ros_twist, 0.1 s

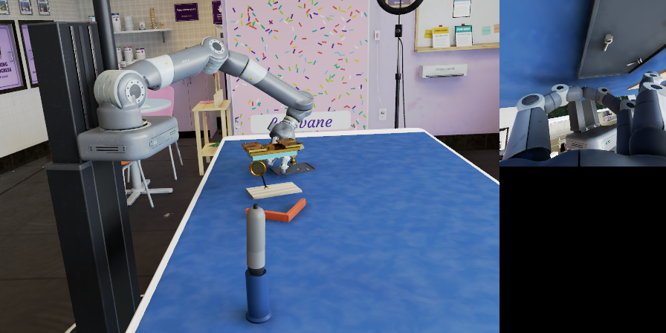R 384 385 19, -44 -52 -74, 58 -79 21, 0, tips 0 -12 158, 30 110 169, 0 8 160, -30 106 171. Base. Camera 780 -1210 504, -26 92 -28, 96 26 -6

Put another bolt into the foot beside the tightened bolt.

twist: {linear: {x: 0.000, y: 0.000, z: 0.000}, angular: {x: 0.00, y: 0.00, z: 0.00}}
gripper: {position: 0.000}
thumb: {thumb_x: 0.000, thumb_y: 0.000, thumb_z: 0.000}
index: {index_x: 0.000, index_y: 0.000, index_z: 0.000}
middle: {middle_x: 0.000, middle_y: 0.000, middle_z: 0.000}
ring: {ring_x: 0.000, ring_y: 0.000, ring_z: 0.000}
cmd_vel: {linear: {x: 0.000, y: 0.000}, angular: {z: 0.00}}
